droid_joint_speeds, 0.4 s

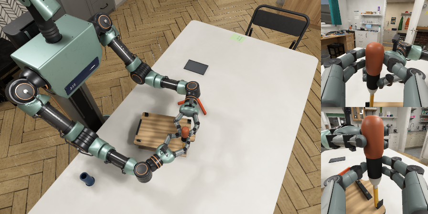R joints 34 -2 61 86 -70 5, 668 5 208, 32 95 -1, 95 -32 2, 23, tips 0 -20 144, 12 20 146, -12 19 146. L joints 35 0 67 88 -73 13, 668 15 256, 30 -95 2, -95 -30 1, 27, tips 0 22 145, 12 -22 146, -12 -22 146. Torso joints 671. Base. Camera 828 -384 1088, -32 46 -83, 86 51 -5

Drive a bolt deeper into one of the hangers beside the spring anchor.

[0.00, 0.00, 0.00, 0.00, 0.00, 0.00, 0.94, 0.000, 0.000, 0.000, 0.000, 0.000, 0.000, 0.000, 0.000, 0.000, 0.00, 0.00, 0.00, 0.00, 0.00, 0.00, 0.90, 0.000, 0.000, 0.000, 0.000, 0.000, 0.000, 0.000, 0.000, 0.000, 0.000, 0.000, 0.000, 0.000]
